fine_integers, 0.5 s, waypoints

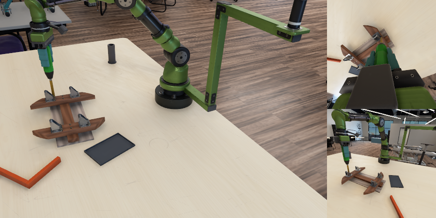R 481 -165 202, 0 0 -100, -49 -87 0, 34. Camera 602 977 674, -42 -74 -54, -88 47 3
48081,-16472,20231,-30373,8020,-9,3368

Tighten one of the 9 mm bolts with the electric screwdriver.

48087,-16471,19818,-30395,8044,59,0
